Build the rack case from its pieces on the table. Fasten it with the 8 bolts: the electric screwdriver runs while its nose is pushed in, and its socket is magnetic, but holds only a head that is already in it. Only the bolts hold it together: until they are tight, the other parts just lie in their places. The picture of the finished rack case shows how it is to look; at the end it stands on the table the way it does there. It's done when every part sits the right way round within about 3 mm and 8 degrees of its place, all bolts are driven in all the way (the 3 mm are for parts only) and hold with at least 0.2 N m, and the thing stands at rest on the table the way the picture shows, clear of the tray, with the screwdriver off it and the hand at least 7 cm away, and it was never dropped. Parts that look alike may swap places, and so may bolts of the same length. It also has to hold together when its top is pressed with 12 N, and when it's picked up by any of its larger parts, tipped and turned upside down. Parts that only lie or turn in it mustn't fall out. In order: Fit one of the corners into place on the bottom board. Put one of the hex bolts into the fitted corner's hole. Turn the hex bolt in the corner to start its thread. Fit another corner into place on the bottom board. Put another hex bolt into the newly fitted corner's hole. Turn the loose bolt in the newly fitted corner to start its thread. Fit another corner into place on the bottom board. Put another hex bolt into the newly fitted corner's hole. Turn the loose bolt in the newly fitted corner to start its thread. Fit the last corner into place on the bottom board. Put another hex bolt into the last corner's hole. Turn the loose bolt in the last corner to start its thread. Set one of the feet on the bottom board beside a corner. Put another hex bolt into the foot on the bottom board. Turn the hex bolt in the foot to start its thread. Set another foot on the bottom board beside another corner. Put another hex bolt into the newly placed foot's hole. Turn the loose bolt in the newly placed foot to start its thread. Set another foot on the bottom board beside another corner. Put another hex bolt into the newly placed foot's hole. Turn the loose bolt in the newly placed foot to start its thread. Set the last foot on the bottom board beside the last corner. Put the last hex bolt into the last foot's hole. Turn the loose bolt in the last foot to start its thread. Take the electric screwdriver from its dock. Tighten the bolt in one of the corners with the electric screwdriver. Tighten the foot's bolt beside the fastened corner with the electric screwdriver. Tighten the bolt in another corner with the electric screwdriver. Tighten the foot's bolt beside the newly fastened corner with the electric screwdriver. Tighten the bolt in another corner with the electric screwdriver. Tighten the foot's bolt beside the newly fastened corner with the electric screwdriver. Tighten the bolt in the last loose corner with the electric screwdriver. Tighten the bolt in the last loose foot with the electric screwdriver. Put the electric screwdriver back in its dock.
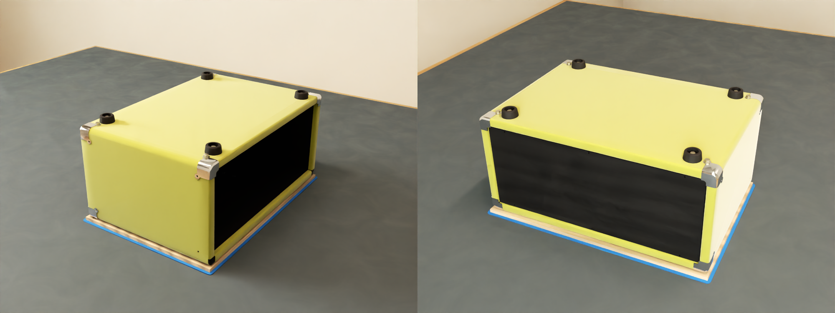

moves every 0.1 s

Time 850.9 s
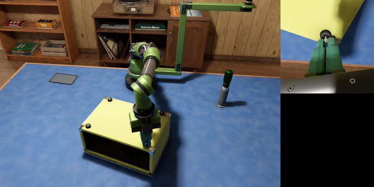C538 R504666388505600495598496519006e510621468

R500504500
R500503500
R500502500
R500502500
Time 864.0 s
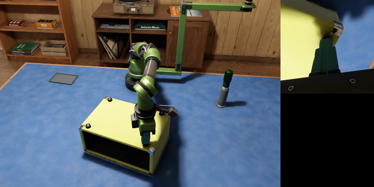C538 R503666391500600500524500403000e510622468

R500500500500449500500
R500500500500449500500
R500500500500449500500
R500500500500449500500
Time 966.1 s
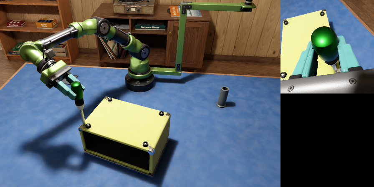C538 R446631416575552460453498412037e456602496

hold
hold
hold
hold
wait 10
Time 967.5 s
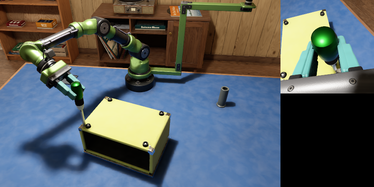C538 R446631416575552460453498412037e456602496

hold
hold
hold
hold
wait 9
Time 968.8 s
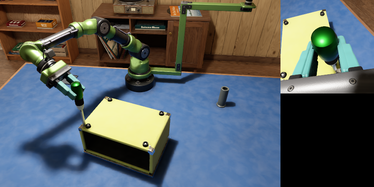C538 R446631416575552460453498412037e456602496

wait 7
R500509500
R500506499
R501501498
R501498499
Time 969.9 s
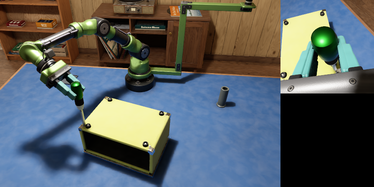C538 R446631415575553460453499412037e456603496

R500496499
R501491499
R503484499
R505485499
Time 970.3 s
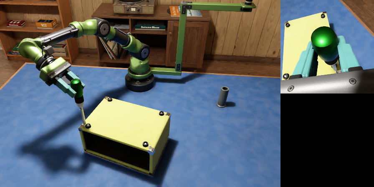C538 R447627415575553460453500412037e456603495

R507490498
R507494497500499499500
R506497498
R504499499
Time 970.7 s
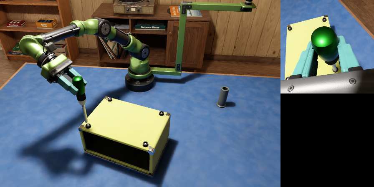C538 R450624414576553461454500411037e457603495

hold
hold
hold
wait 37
R500501500
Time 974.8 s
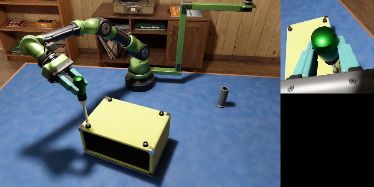C538 R450624414576553461454500411037e457602495

R500504500
R500506500
R500505500
R500502500
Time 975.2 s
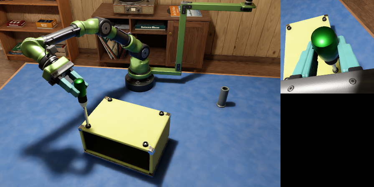C538 R450627414576553461454500411037e457602495

hold
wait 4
R500500500
R500502500
R500504500
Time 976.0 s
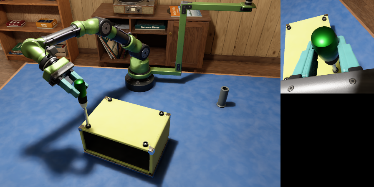C538 R450628414576553461454500411037e457602495

R500506500
R500508500
R499510500
R499509500
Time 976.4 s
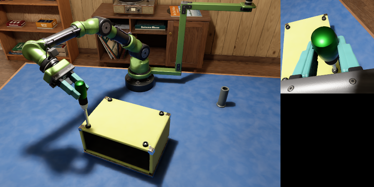C538 R450629413576552460454499411037e457602495

R499509501
R500510501
R500510501
R501509500
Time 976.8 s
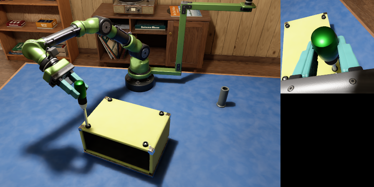C538 R450629414576552461454499411037e458601496

hold
R499508500
R501508500
hold
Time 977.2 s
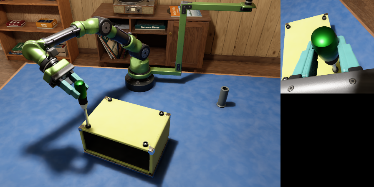C538 R450629414576552461454500411037e457601495

hold
R501506500
R501507500
R501507500
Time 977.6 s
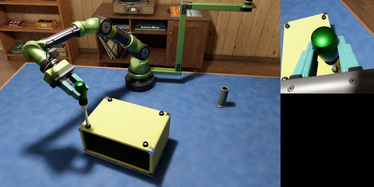C538 R450630414576552460454499411037e458601496

R500508500
hold
R499508500
hold
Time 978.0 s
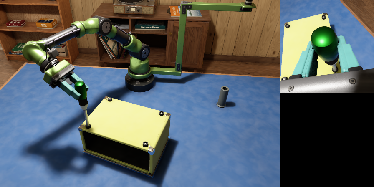C538 R450630414576552460454499411037e457601496

hold
R500508499
R500509499
hold
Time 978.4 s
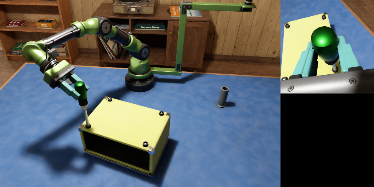C538 R450630414576552461454499411037e457601495

R500509500
hold
hold
hold
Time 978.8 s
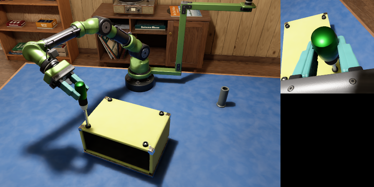C538 R450630414576552460454499411037e457601496

hold
hold
hold
hold
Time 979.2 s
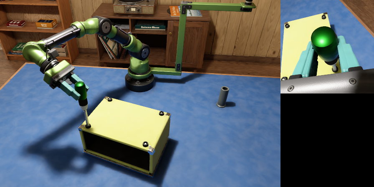C538 R450630414576552460454499411037e457601496

R500509500
hold
hold
hold
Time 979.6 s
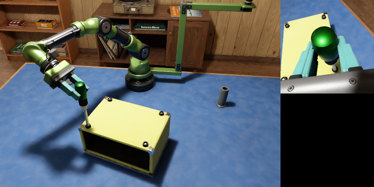C538 R450630414576552460454499411037e457601496

R500508499
hold
hold
R500508500
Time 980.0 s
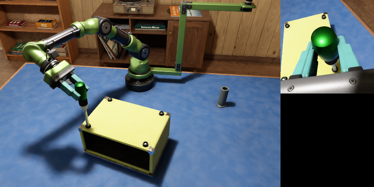C538 R450630414576552461454499411037e457601495

hold
hold
hold
hold
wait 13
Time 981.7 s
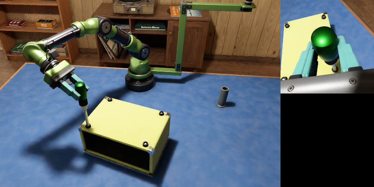C538 R450630414576552460454499411037e457601496

hold
hold
hold
hold
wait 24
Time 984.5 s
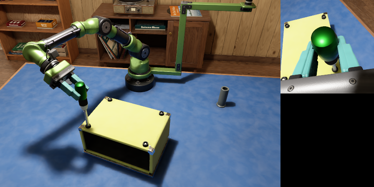C538 R450630414576552460454499411037e457601496

hold
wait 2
R501504499
R501500499
R501496499
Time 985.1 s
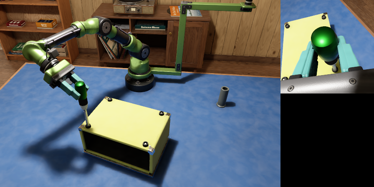C538 R450630414576553461454499411037e458601495

R501495500
R501491501
R501486502
R502488507
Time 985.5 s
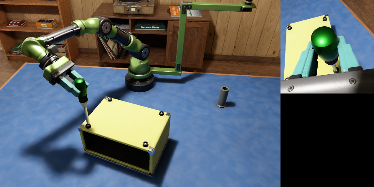C538 R451626414576553461454500411037e458601495

R504491514
R507493524
R509494533
R510495541
